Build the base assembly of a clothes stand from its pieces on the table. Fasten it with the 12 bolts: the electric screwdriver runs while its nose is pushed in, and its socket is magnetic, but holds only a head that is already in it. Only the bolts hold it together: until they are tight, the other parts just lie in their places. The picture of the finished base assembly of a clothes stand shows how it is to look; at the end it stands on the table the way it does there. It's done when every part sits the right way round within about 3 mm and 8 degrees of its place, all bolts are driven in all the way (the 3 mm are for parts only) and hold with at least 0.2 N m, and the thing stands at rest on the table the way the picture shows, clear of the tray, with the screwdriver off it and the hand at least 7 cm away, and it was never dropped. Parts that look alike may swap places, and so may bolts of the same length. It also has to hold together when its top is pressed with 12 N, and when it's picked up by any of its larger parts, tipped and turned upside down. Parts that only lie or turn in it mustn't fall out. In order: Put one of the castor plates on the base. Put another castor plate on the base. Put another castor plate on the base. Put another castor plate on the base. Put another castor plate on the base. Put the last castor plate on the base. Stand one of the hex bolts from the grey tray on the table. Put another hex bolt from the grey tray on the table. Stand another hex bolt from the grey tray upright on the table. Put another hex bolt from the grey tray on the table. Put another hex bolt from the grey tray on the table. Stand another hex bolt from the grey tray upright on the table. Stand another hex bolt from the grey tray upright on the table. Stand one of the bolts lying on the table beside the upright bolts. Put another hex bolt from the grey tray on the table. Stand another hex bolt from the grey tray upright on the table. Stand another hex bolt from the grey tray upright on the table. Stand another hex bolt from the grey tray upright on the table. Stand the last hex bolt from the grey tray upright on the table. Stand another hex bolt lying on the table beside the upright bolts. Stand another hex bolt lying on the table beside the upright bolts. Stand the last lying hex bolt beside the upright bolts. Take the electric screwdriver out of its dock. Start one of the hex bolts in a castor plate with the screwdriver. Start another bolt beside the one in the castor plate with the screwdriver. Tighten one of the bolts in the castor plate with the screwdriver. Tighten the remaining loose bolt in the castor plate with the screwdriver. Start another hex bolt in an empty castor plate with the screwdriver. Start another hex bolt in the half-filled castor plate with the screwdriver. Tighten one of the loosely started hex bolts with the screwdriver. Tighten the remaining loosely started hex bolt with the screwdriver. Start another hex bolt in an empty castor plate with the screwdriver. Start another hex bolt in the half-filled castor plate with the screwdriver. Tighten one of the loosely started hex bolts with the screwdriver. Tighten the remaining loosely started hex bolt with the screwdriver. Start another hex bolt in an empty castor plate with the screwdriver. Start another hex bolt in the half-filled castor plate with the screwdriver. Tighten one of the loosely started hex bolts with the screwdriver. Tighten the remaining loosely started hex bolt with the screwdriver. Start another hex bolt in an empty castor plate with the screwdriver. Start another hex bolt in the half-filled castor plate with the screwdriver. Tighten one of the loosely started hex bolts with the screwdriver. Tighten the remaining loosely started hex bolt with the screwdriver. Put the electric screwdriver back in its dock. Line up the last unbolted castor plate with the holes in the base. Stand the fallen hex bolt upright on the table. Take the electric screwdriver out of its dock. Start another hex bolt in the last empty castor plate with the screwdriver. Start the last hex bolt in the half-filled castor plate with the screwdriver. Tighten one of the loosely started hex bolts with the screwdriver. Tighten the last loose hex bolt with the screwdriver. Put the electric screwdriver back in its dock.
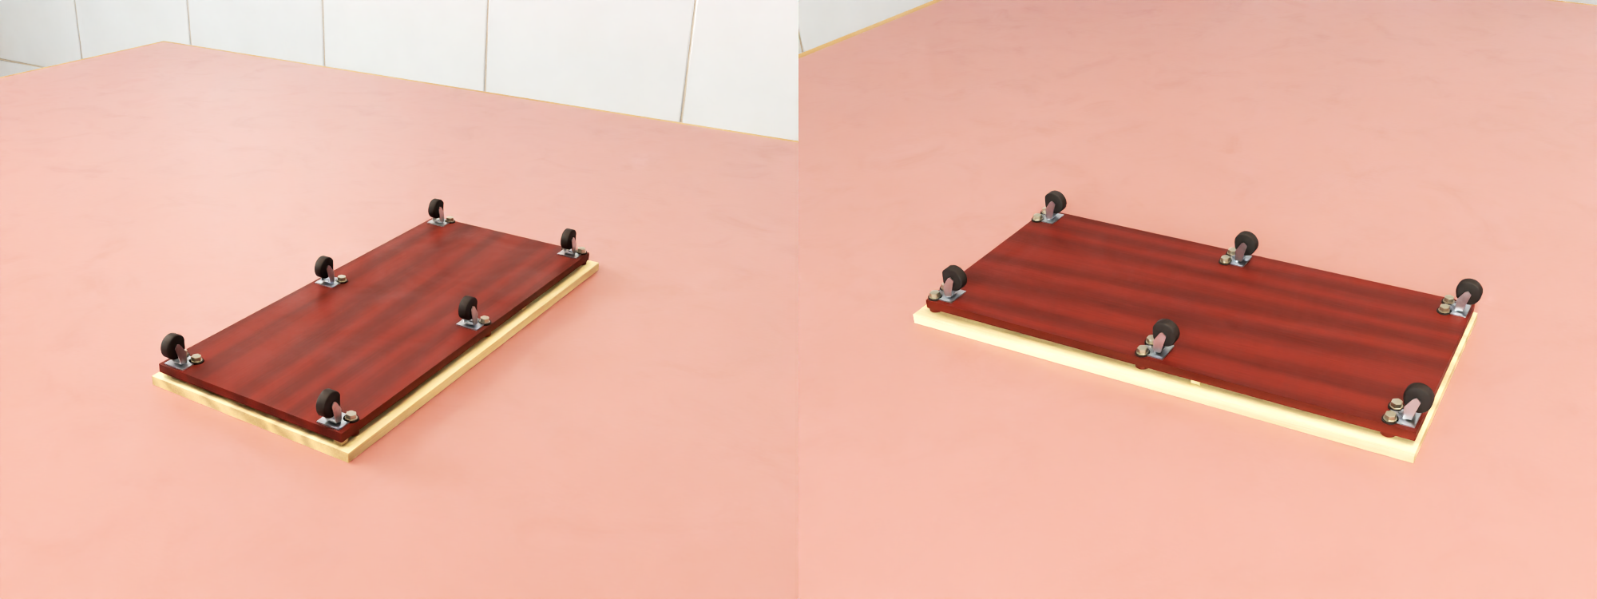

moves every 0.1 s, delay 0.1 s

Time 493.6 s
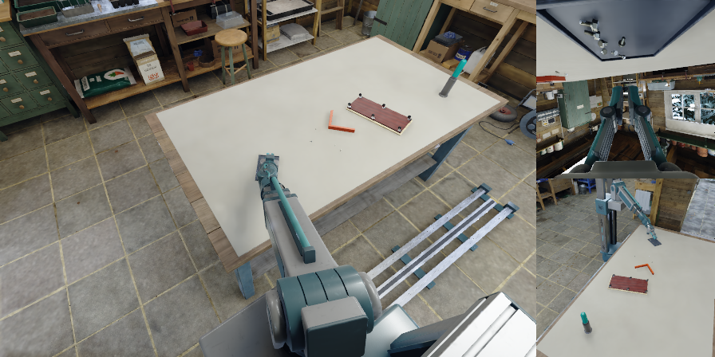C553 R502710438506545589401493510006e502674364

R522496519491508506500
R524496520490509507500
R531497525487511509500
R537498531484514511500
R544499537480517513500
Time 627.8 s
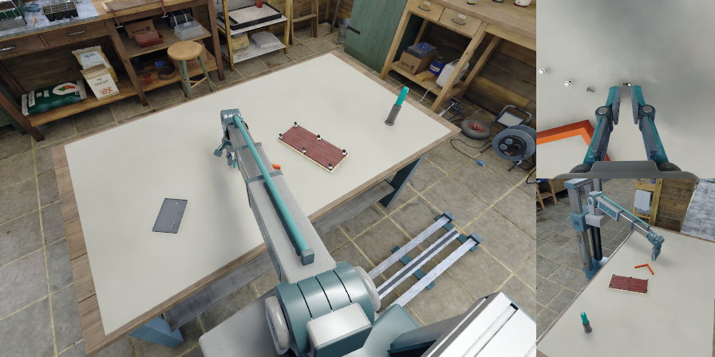C552 R462716439493599488412500548015e474655423

R485492480503521498500
R481495474504529497500
R478496470505535495505
R477497468505540494500
R477497466504542493500
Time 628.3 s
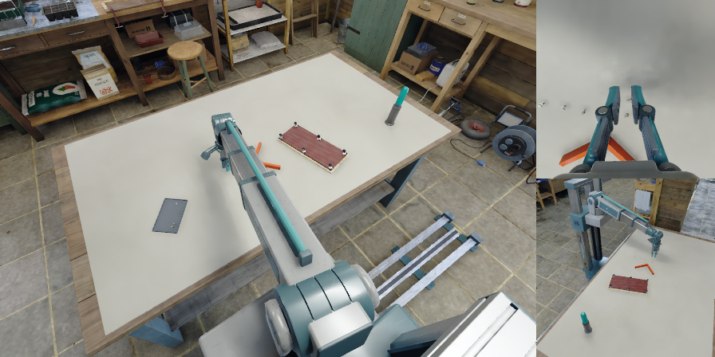C552 R456713431495600495433500575017e469652412

R478498466504544493496
R479498467503545493500
R480498468502545492500
R480499469501545492500
R480499469500545492500
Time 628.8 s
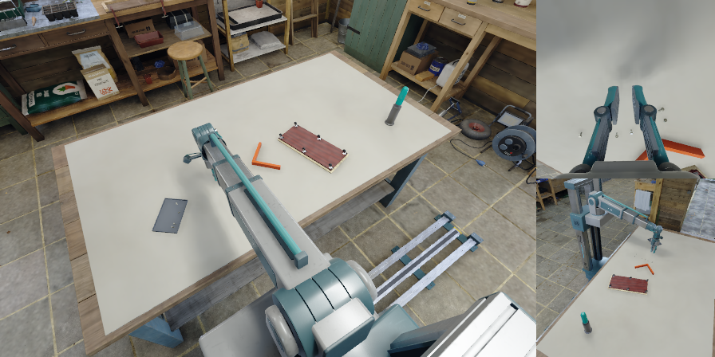C552 R447712418505600501487500599017e458650397

R480499470499545492500
R481499470498545492500
R482499471497545493500
R482499472496545493500
R482499472495545494500
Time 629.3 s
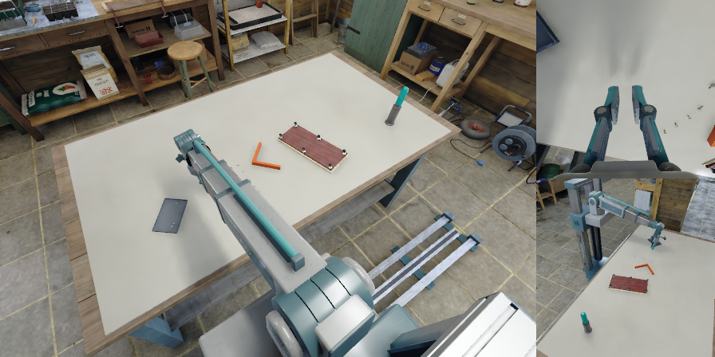C552 R440712406514599493546499589017e446651390

R481499472494545494500
R480500472493545495500
R479500471492545496500
R478500471492545496500
R479499471492545497500
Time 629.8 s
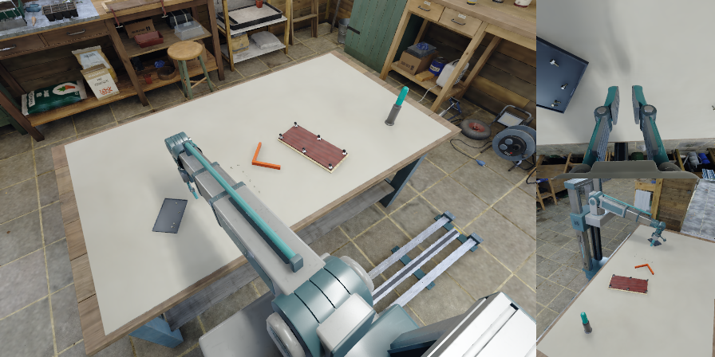C552 R432712395513596477589499546017e440651388

R479499470492545498500
R479499469491545500500
R478500469491545501500
R477500468491545502500
R476500467492545502500
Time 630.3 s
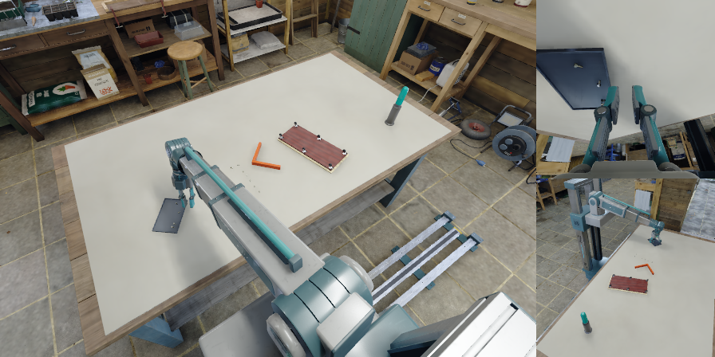C552 R423711383496593464599499487017e440653385

R476500467493543503500
R477500468493541504500
R479500471494536504500
R481501473495532504500
R483501476496527504500
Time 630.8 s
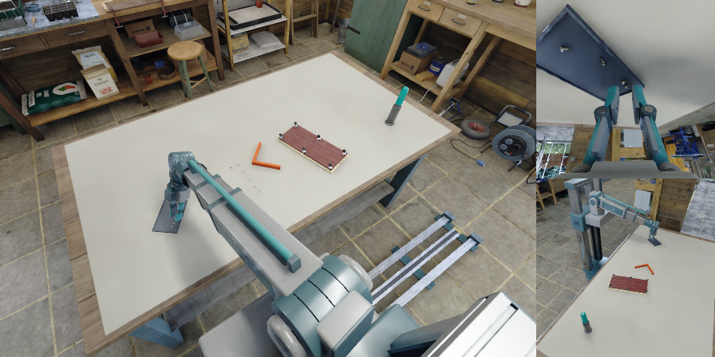C552 R414712370472589464577499437017e445655373

R485503480497522504500
R489507485498516503500
R493511491499510502500
hold
R499506498500502500500
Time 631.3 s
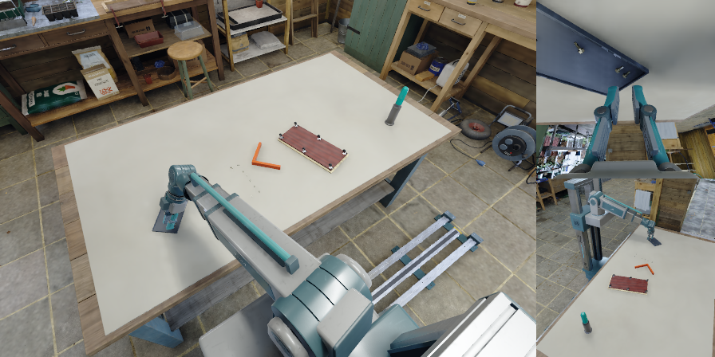C552 R409714364460587470559499419017e448657363

R500502499500501500500
hold
R500500500
hold
hold
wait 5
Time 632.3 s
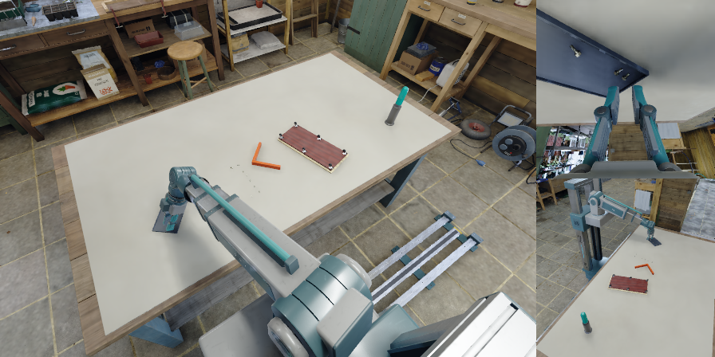C552 R409715363460587471558499418017e448658362

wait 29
R500501500500500500493
R500503501
R500505501
R500505501500501500500
R501505501
R501505501
R501505501
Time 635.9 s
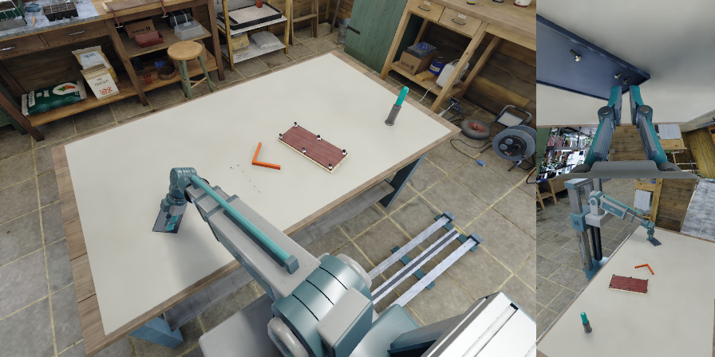C552 R409716364460587471557499418010e448659362

R501504501
R500503501
R500502501
R500502500
R500502500
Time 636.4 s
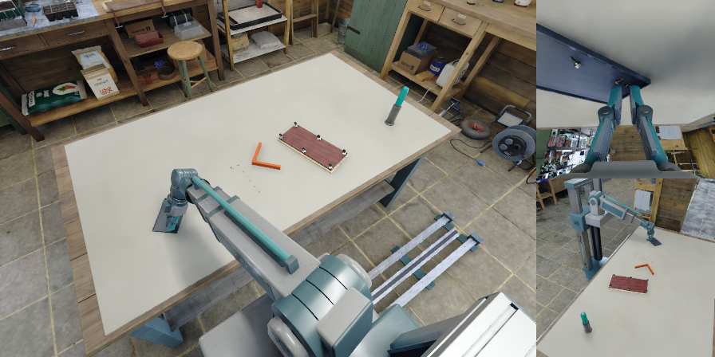C552 R410718364460587471557499418010e448661362

hold
R499501500
R499501500
R500502499
hold
R500500500
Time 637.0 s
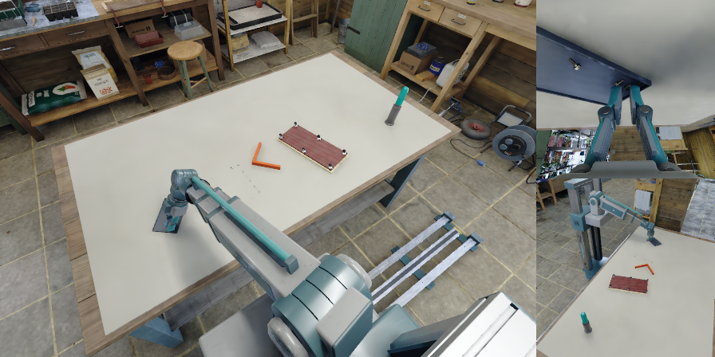C552 R409719364460587471557499418010e448661362

hold
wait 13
R500500500500500500490
hold
hold
hold
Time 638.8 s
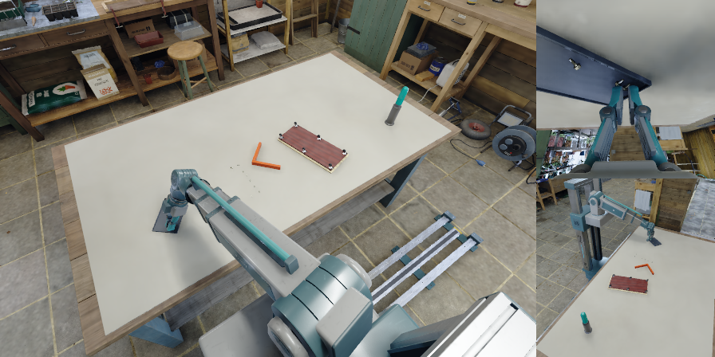C552 R409719364460587471557499418006e448661362

hold
hold
R500499499
R500496499
R500493500500498500500
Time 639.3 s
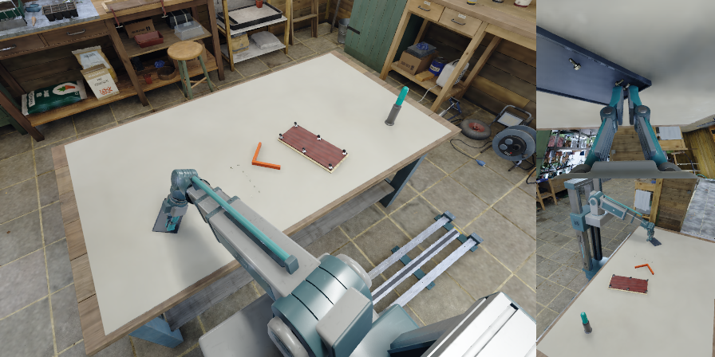C552 R409719364460587471557499418006e448661362

R498493501500492500500
R496494502500484500500
R495497502500475500500
R494499503500469500500
R493500503500464500500
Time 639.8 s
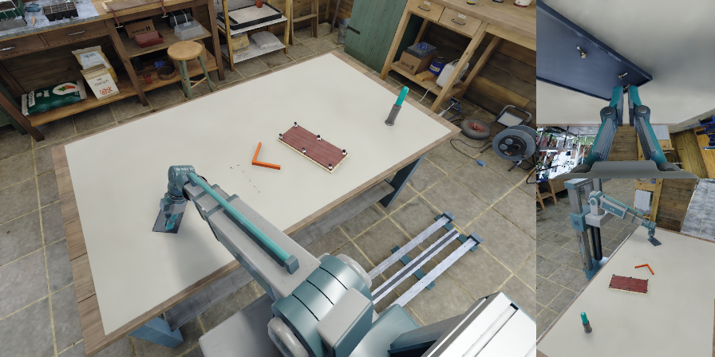C552 R409716364464587466568499426006e445660365

R492500503500462500500
R491500503500461500500
R492500503499464500500
R493500503499468499500
R494501503500474499500
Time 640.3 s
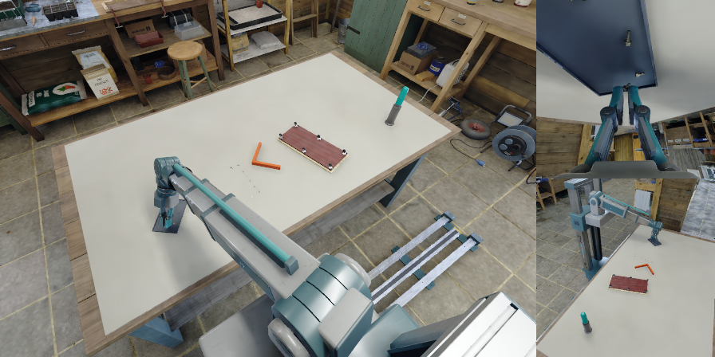C552 R406716365484587453595500468006e431660374

R496504502500483500500
R498506501
R500507500
R500505500
hold
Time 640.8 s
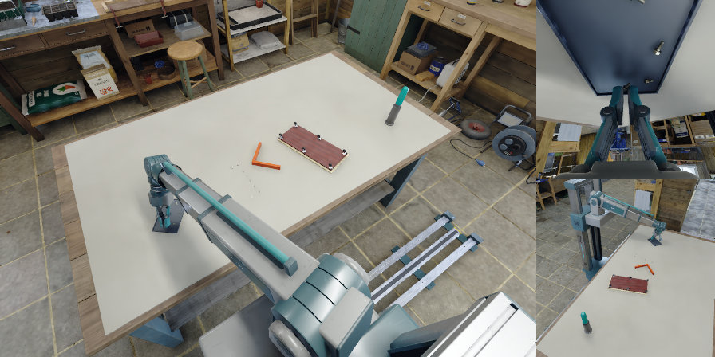C552 R404718366496586450600499491006e424662377

hold
R500501500
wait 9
R500500500500500500514
R500500500500500500507
hold
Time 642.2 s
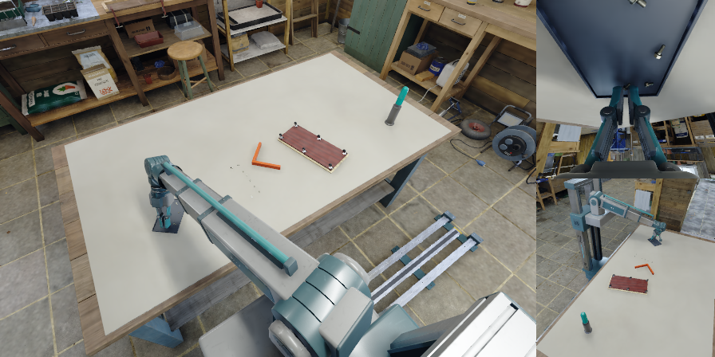C552 R404718366496586450600500491006e424663377

hold
hold
R500497500501498499500
R500493500501495499500
R500491500503489498500
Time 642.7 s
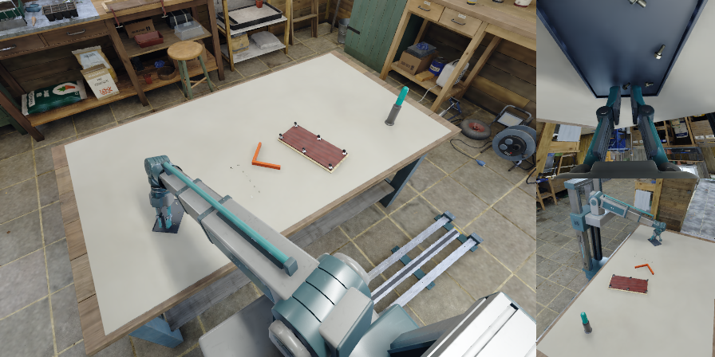C552 R404718366496587450600499491013e424662377

R500493500504482498500
R500495500506474496500
R501497500507468495504
R501497500507462493500
R501497499506458492500
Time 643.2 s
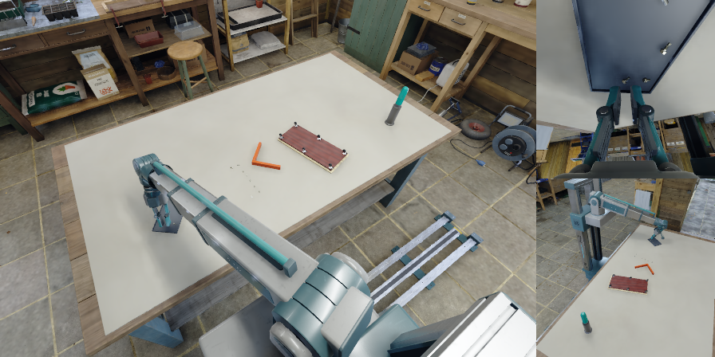C552 R404716366511589456599496516013e416659374

R500497499505456491500
R500497499504455489500
R499497499502455488500
R499497499501456486500
R499498499500456484500
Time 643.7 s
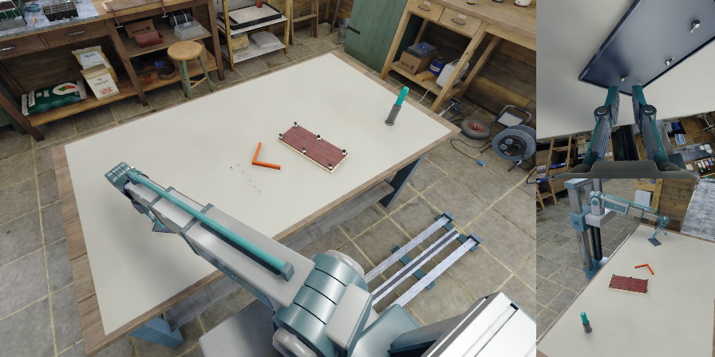C552 R405715366542588478572483567017e401659364

R499498500499457483500
R499497499498457481500
R498497499497458479500
R498497499496459477500
R497497499496461475500
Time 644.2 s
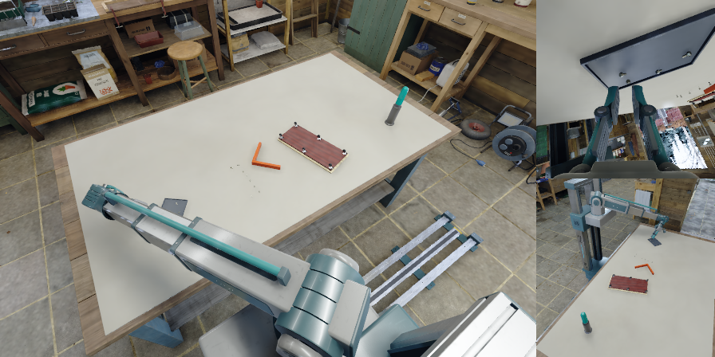C552 R404714366565575509518474595017e388664349

R497498499495463474500
R497499499496466474500
R498500499496469474500
R498502500497473476500
R499502500497478478500
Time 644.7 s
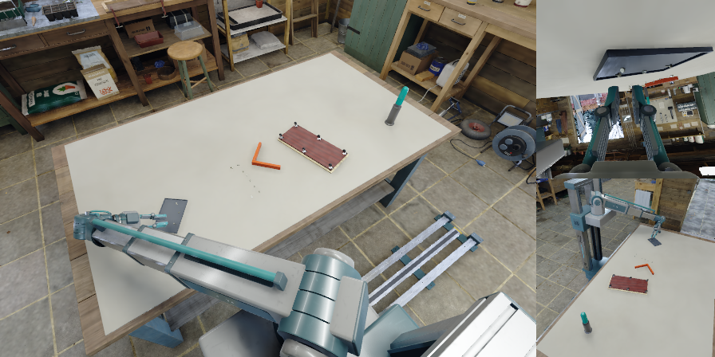C552 R403713365575552540462484591017e382675333

R499502500498482481500
R500504501499487485500
R500508501499491490500
R500509500
R500507500
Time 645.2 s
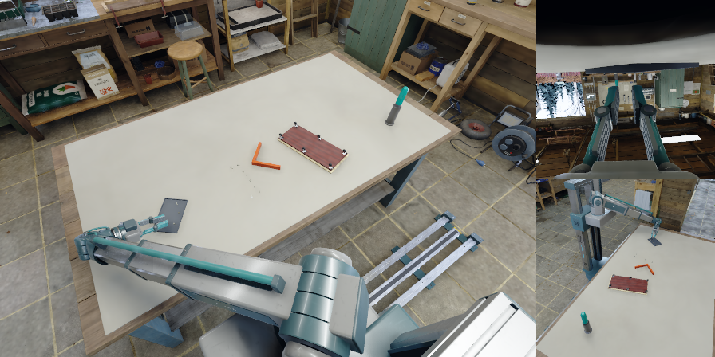C552 R403714366574535557439499579017e382685325

hold
hold
hold
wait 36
R500500500500500500493
R500501500500499500500
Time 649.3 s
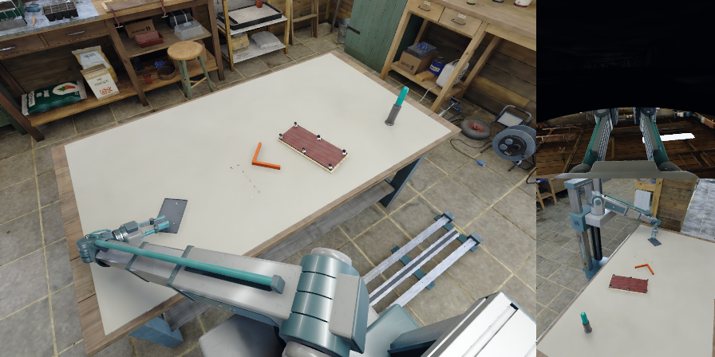C552 R403716366574534558438500578017e383687325

R499503499500497500500
R498505499500496500504
R498506498500495500500
R499506499
hold
